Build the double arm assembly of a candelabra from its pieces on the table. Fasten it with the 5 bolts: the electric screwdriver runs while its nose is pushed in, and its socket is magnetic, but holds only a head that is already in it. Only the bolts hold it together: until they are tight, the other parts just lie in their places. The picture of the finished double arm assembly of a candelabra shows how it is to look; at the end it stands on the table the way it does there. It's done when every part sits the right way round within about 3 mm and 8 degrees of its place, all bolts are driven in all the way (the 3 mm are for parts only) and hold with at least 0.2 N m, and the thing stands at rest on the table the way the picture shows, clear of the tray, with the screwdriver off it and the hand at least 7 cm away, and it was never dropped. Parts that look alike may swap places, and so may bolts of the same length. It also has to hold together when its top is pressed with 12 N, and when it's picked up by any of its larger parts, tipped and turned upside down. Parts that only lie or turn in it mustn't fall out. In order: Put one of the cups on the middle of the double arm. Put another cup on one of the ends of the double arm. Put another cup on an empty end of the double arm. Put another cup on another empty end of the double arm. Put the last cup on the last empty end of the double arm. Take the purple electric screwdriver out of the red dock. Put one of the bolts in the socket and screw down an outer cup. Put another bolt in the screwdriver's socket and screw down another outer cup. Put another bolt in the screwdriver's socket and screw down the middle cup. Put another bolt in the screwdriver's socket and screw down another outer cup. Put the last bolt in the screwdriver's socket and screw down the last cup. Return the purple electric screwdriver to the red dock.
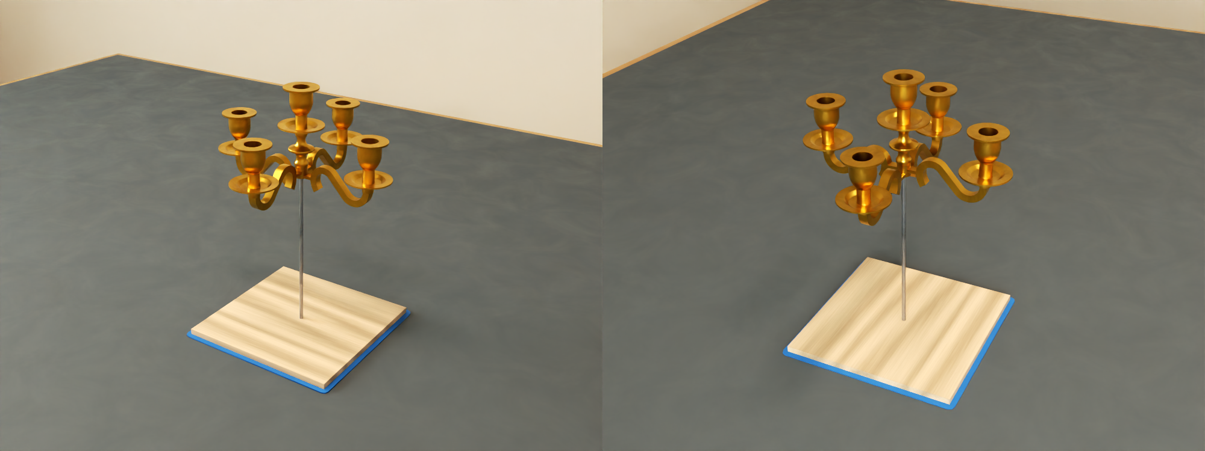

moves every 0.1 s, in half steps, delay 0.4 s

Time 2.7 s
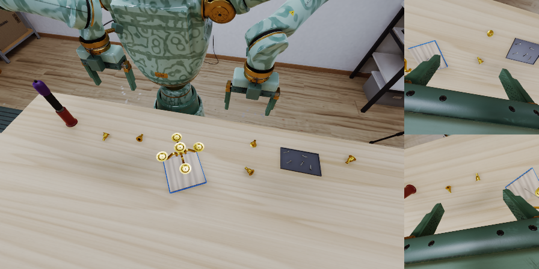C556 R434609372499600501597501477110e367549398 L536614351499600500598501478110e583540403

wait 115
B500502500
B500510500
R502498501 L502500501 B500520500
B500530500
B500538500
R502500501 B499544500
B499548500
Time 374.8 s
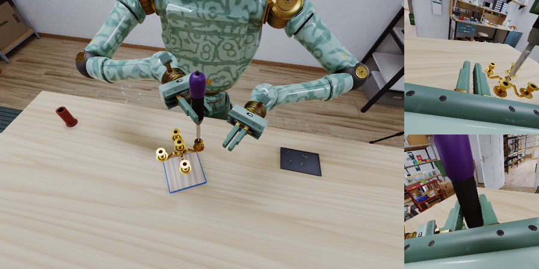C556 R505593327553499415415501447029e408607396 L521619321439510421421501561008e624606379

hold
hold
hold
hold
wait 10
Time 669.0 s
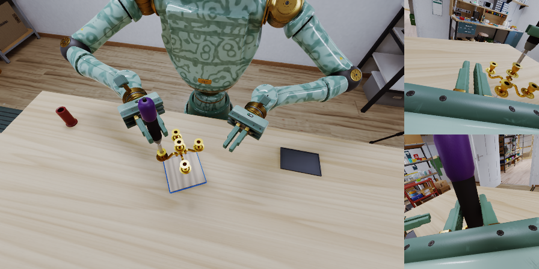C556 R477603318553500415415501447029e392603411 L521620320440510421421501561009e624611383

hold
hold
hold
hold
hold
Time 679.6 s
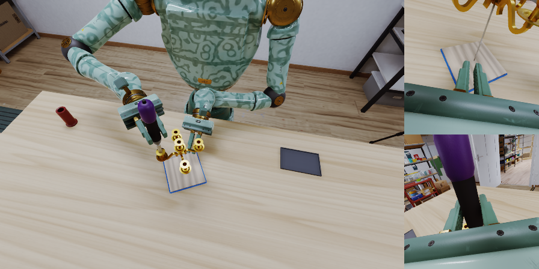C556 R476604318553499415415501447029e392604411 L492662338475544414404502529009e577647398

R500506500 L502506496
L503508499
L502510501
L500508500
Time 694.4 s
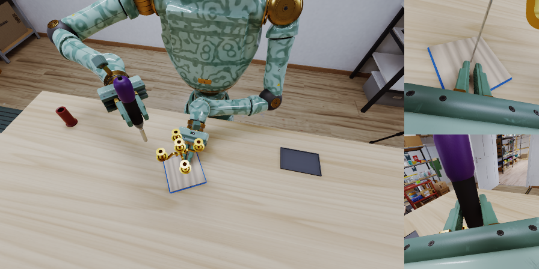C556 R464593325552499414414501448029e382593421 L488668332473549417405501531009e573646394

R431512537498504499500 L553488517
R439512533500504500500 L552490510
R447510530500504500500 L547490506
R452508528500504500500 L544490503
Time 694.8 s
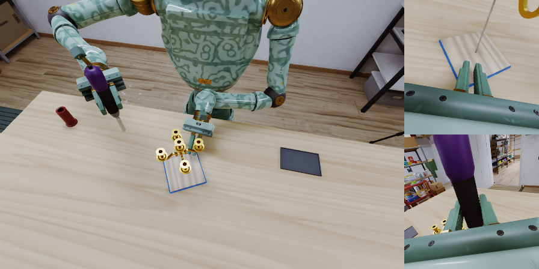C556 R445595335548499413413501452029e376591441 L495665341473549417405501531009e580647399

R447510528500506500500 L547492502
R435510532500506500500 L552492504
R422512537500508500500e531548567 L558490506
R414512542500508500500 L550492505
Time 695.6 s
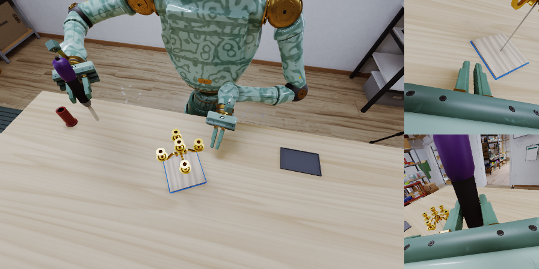C556 R419599349543499410410501457029e380601469 L517660345473549417405501531009e602642403

R403514558501508498500
R406518555500508500500
R408522551500508500500
R409528549500506500500
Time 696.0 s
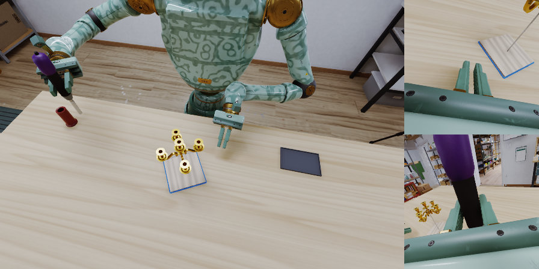C556 R399602359538499408408500462029e388610481 L522660345473549417405501531009e607639404

R411534550500506500500
R422550542
R439568533500504500500
R464580520
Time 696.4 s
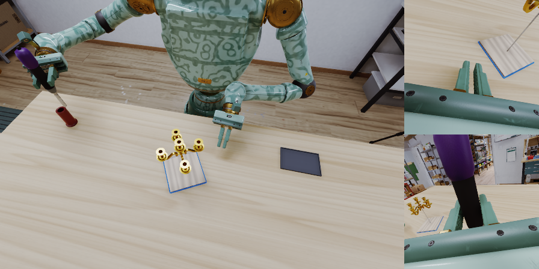C556 R379606370533499406406501467029e393614486 L522660345474549417405502531009e607639404

R488580508
R499570502
R502558501
R502542501
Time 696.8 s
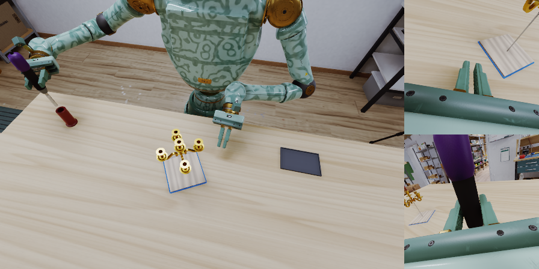C556 R363617379530499405405500470029e394616484 L522660345474549417405502531009e607639404

R502528501
R502510501
hold
R501498503
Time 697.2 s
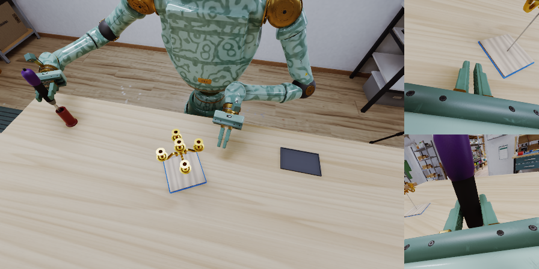C556 R361632380530499405405501470029e397621481 L522660345474549417405502531009e607639404

hold
hold
hold
hold
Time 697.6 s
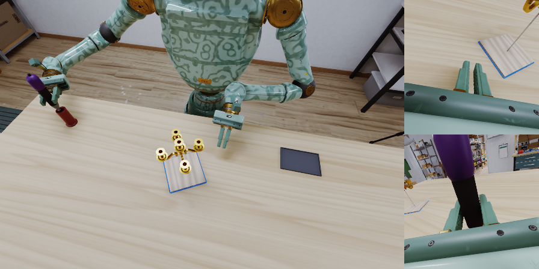C556 R361636380530500405405501470029e397623480 L522660345474549417405502531009e607639404

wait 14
R503498499
R503500499
R503504499
R502506501
R502508501
R502508501
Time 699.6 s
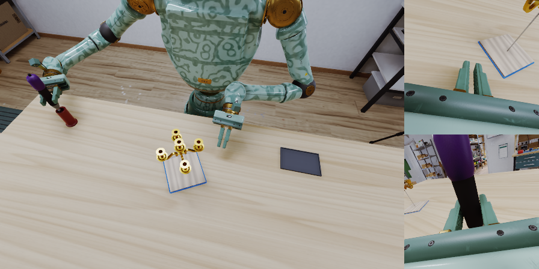C556 R361637380530500405405501470029e397623480 L522660345474549417405502531009e607639404

R500508500
R500508500501500498500
R502508501
R502508501
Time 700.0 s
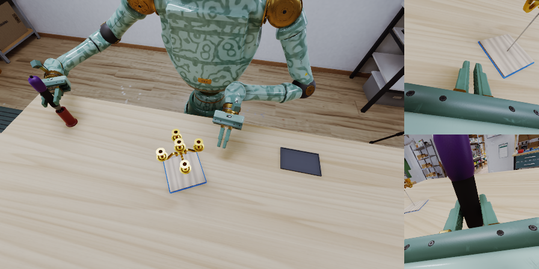C556 R362638380530500405405501470029e398623480 L522660345474549417405502531009e607639404

R502508501
R500506500
R500506500
R502498501
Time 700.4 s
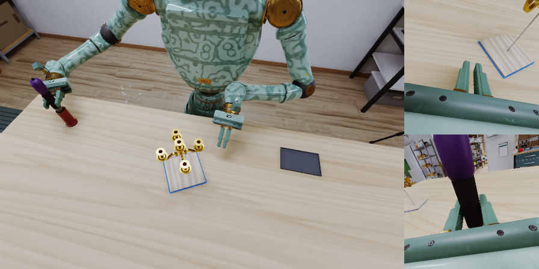C556 R362641380530500405405502470029e398624479 L522660345474549417405502531009e607639404

R500496500
hold
hold
hold
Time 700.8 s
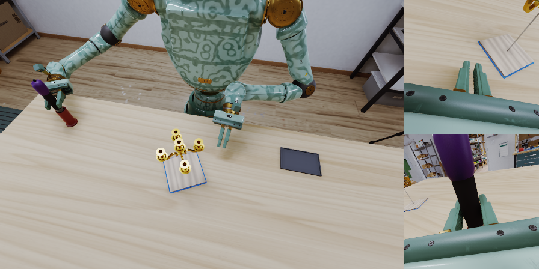C556 R362642380530500405405502470029e398625478 L522660345474549417405502531009e607639404

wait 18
R500500500
hold
R500502500
R500504500
R500504500
R500496500
hold
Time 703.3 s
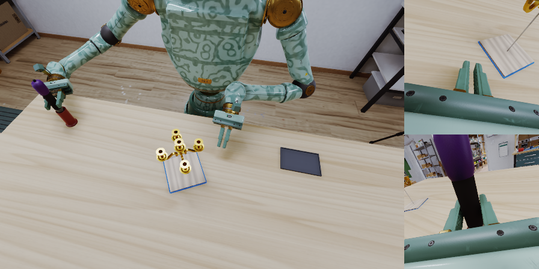C556 R362642380530500405405502470029e398625478 L522660345474549417405502531009e607639404

hold
hold
hold
hold
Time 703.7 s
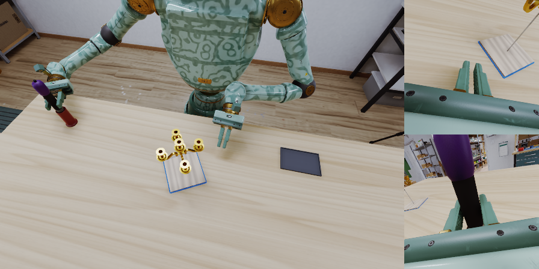C556 R362642380530500405405502470029e398625478 L522660345474549417405502531009e607639404

hold
R500498500500500500533
hold
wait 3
R499500508
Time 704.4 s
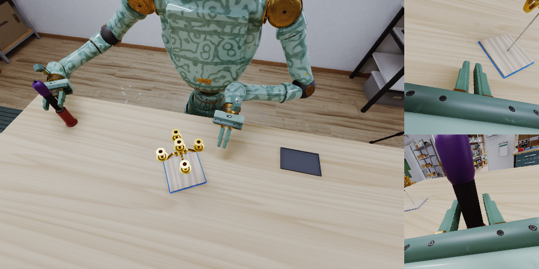C556 R362642380530500405405502470056e398625478 L522660345474549417405502531009e607639404

R494500521
R486498540
R482494560
R480484570
R482474570
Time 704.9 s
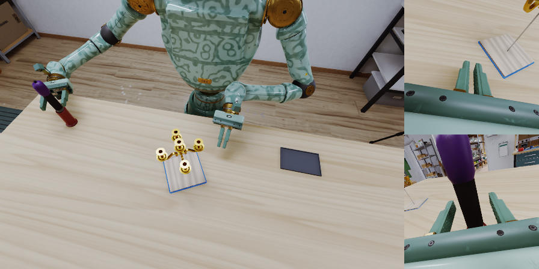C556 R361642382530500405405502470062e398624479 L522660345474549417405502531009e607639404

R486472555
R491476533
R496484516
hold
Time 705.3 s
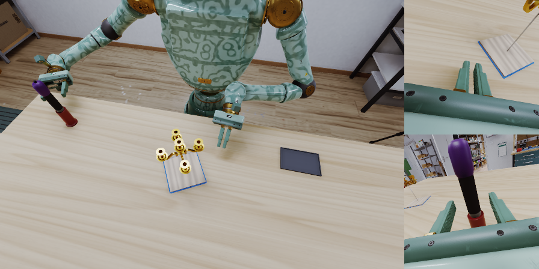C556 R357640394530500404404502470062e398621484 L522660345474549417405502531009e607639404

hold
hold
hold
hold
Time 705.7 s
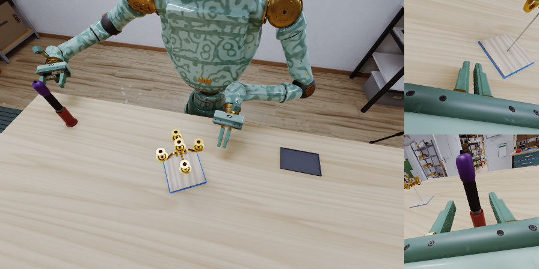C556 R356636400530500405405502470062e398618489 L522660345474549417405502531009e607639404

hold
hold
hold
hold
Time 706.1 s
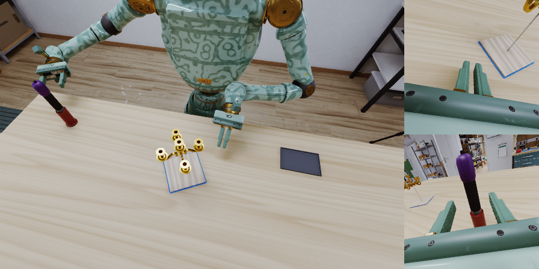C556 R356636400530500405405502470062e398618489 L522660345474549417405502531009e607639404

hold
hold
hold
hold
